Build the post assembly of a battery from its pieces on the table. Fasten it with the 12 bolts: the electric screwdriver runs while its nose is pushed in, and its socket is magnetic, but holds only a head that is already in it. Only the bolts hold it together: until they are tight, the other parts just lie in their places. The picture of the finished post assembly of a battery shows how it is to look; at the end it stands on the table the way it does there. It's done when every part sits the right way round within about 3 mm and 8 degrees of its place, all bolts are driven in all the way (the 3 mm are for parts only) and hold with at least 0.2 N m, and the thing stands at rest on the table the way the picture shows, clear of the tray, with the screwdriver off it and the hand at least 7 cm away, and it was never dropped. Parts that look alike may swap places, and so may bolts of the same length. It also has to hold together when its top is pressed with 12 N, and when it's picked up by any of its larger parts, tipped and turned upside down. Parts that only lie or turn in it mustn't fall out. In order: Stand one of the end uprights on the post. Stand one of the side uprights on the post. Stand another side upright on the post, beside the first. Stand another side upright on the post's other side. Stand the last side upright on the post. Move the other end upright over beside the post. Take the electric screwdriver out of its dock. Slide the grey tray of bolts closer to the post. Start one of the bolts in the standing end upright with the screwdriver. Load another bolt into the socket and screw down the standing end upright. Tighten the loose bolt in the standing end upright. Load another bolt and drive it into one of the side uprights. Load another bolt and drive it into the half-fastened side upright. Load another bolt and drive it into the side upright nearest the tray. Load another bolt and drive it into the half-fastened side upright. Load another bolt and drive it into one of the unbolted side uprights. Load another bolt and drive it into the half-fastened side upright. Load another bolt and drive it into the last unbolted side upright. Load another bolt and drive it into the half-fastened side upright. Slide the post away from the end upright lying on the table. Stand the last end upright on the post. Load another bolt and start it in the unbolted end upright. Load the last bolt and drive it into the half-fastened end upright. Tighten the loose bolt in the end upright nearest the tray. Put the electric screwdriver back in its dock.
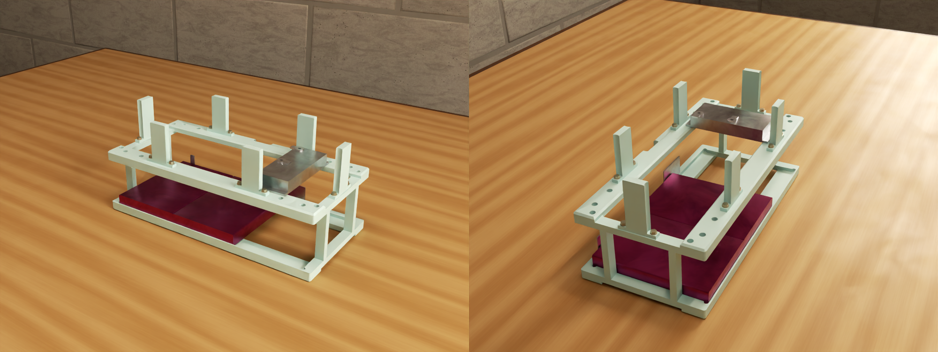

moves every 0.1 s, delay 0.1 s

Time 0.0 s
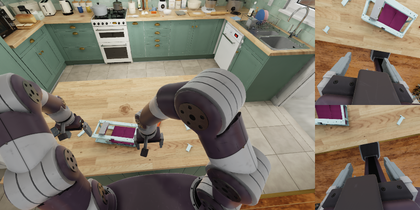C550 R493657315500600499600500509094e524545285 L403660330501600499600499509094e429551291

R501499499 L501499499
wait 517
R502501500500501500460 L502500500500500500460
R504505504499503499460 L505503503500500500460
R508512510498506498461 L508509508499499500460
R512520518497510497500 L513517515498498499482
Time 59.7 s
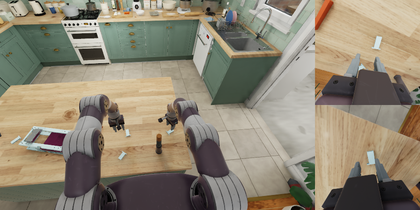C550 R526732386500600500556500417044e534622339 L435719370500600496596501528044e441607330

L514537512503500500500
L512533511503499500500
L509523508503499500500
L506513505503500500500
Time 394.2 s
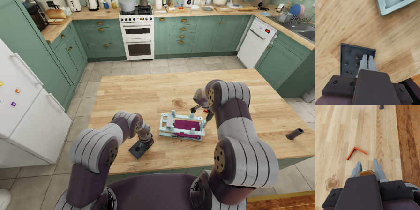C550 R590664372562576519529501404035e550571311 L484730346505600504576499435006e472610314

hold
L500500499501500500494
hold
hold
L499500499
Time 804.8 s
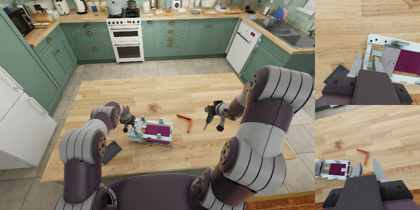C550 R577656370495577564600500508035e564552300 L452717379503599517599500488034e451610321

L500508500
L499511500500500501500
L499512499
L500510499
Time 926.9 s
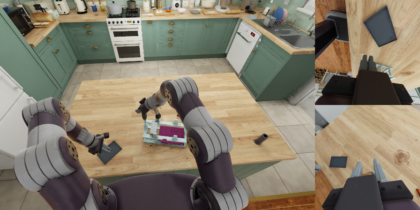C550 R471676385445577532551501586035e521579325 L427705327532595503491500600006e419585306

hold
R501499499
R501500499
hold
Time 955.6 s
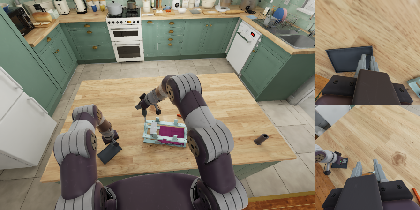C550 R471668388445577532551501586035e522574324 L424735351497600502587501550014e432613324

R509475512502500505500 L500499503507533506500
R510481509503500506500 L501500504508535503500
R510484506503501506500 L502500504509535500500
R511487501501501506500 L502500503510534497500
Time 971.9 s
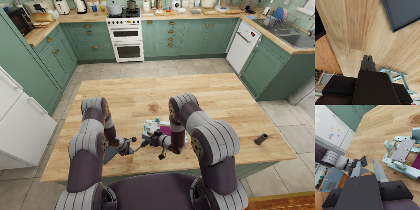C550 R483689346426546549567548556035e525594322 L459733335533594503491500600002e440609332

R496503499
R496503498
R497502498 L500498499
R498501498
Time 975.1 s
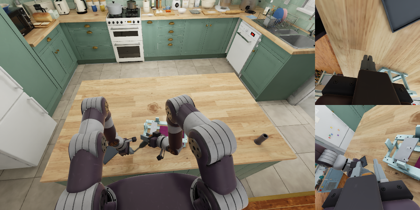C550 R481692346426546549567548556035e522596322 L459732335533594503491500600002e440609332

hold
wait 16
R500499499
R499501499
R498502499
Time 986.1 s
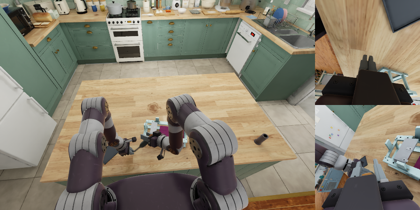C550 R482690346426546549567548557035e523595322 L459733335533594503491500600006e440609332

R505476489506488496500 L500498499502505500500
R500479488507486496500 L499498499504511500500
R498480487506485496500 L497496498508521500500
R498480488507485495500 L495494498512531500500
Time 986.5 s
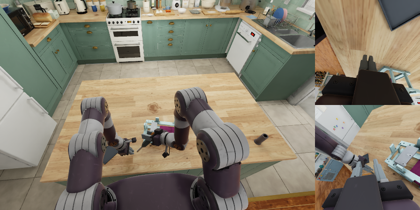C550 R483680342420547538557538573035e530582320 L458732335533594503503496600006e438608332

R498481488508486495500 L494493497514538500500
R498481487507486496500 L494493496515541500500
R499481488507487496500 L493493497516542500500
R499482489507488495500 L493493497516542500500
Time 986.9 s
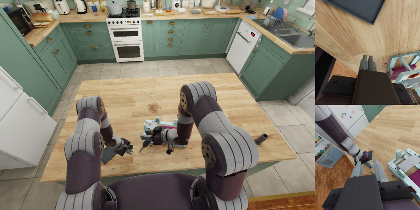C550 R482672337418550527545527585035e532575317 L456730334535594503550478584006e436607331

R499483489507488495500 L493493497516543500500
R499483490507489496500 L493493497517542501500
R499483490507490496500 L494493497517542501500
R499483490507490495500 L494493497517542501500
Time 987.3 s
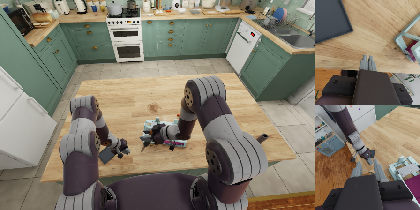C550 R482665333418554518530515594035e534567311 L453727333537593503588464530006e432604329

R500483490507490495500 L493493497517542501500
R500483490507491496500 L493493496517542500500
R499484491507492496500 L493492497518542500500
R499485492507493496500 L494492497518542501500
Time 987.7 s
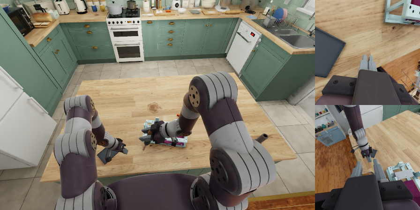C550 R482659329420558513517503598035e534559304 L449724332538592503586465463006e428602327

R497487497506494496500 L494493497518542502500
R495490503506494495500 L493493498518541501500
R493495510505495495500 L493492498518541501500e492494498
R490498517505497495500e493499503 L493493497518541501500
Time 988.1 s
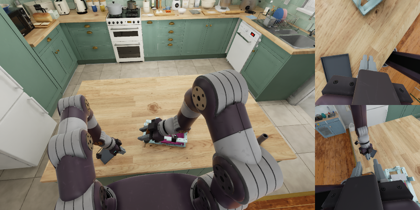C550 R480654329423563510506491599035e533553300 L446721332539592504538487408006e424599325

R490500520505497495500 L492493497518542502500
R490500519504498494500 L492492496518542502500
R492500521503500494500 L493491497518541502500
R493504524502503495500 L493493497518541502500
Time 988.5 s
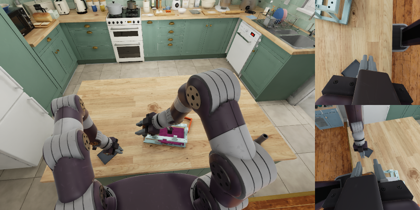C550 R475654336427568511502486599035e531554300 L442719331539592504484511402006e423597322

R495506527501506495500 L492492497519542502500
R496507528499509495500 L493492497518542502500
R497508530497513496500 L493492497518542502500
R497509532497515498500 L492492497518541502500
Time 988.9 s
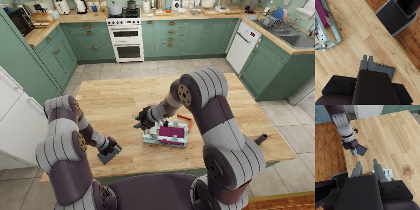C550 R472658348434573516508485599035e527557305 L439716330539592504430533436006e421594319

R497508531496517499500 L492492497518541502500
R497507529495519500500 L493492497517542503500
R497506527495519502500 L493492496517542503500
R498507524495518503500 L493492496517542503500
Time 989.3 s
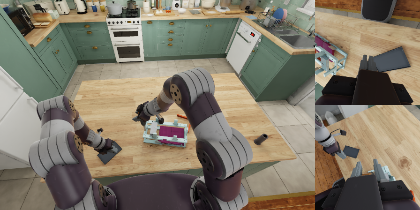C550 R470662362441576526531491595035e523561311 L435713329538592504408538500006e419591315

R500514523496514502500 L493492497517542503500
R502521523497509502500 L492492497517542503500
R503520516498505501500 L492492497516542503500
R503513507 L492492497516542503500
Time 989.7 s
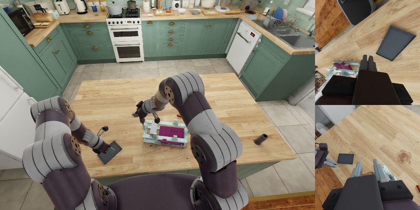C550 R469669373444576533549499587035e520569317 L432710328536593504427526563006e419588311

R503506501 L493492497515540503500
L493492496513535503500
L495494497509526503500
L498496498505516502500
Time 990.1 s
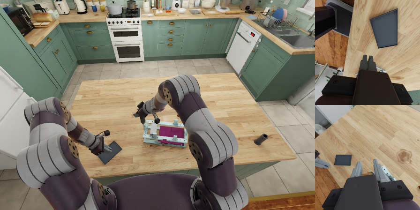C550 R469673375444576533551499586035e520572319 L428706327534594504475505597006e419586307

L500498499503508501500
hold
L501499499500500500500
hold
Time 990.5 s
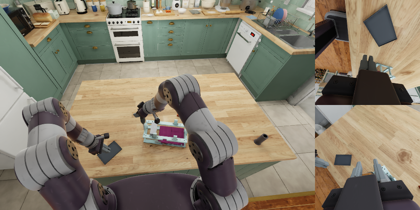C550 R469673375444576533551499586035e520572319 L427706327533594504491499600006e419585307

L501499499
hold
hold
hold
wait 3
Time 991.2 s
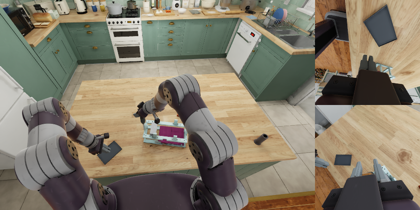C550 R469673375444576533551499586035e520572319 L427706327533594504491500600006e419585307

hold
hold
hold
hold
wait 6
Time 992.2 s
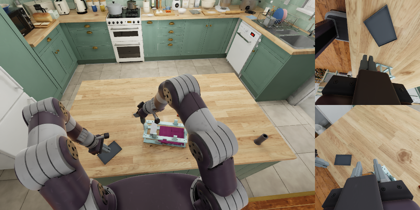C550 R469673375444576533551499586035e520572319 L427706327533594504490500600006e419585307

hold
hold
hold
hold
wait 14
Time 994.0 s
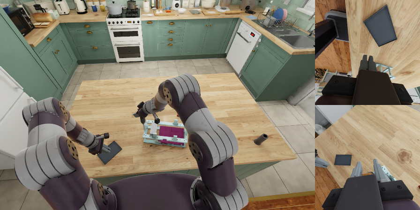C550 R469673375444576533551499586035e520572319 L427706327533594504490500600006e419585307

hold
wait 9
R502499500
R502500501
R502501501
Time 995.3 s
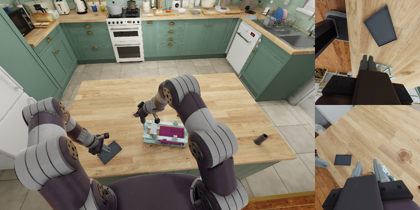C550 R469673376444576533551499586035e520572320 L427706327533594504490500600006e419585307

R502501500
R502501499
R502501499
R502501499
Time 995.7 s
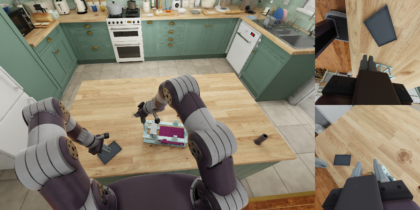C550 R470674376444576533551499586035e520573320 L427706327533594504490500600006e419585307

R502501498
R501500498
R501499499
R501500499
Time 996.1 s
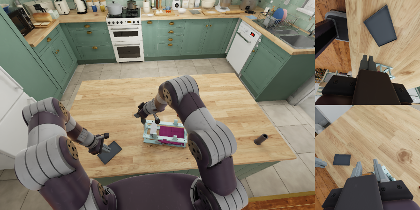C550 R470675376444576533551499586035e520574321 L427706327533594504490500600006e419585307

hold
R502499498
R502499498
R501500498
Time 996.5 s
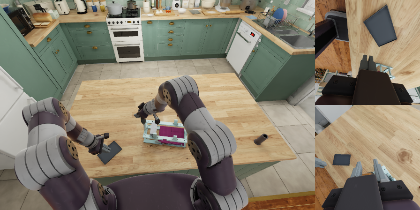C550 R470676376444576533551499586035e520575321 L427706327533594504490500600006e419585307

R501500498
R501500498
hold
R502500498
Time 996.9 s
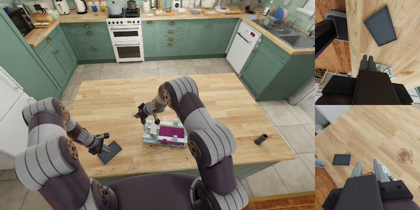C550 R470677376444576533551499586035e519575321 L427706327533594504490500600006e419585307

R502500499
R501498499
hold
R501498499
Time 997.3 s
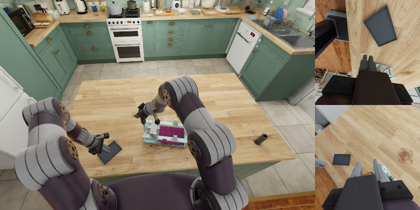C550 R470677376445576533551499586035e519575321 L427706327533594504490500600006e419585307

hold
R502498498
hold
hold
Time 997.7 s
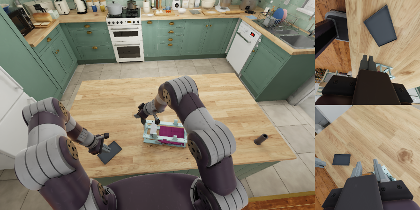C550 R470677376444576533551499586035e519575321 L427706327533594504490500600006e419585307

hold
hold
hold
hold
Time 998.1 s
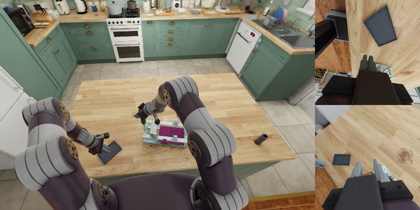C550 R470677376444576533551499586035e519575321 L427706327533594504490500600006e419585307

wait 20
R501501498
R502504498
R502507498
R502507499
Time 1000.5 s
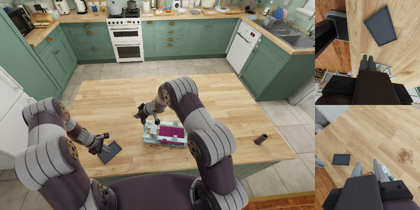C550 R470677376444576534551499586035e519576321 L427706327533594504490499600006e419585307

R501505499
hold
hold
hold
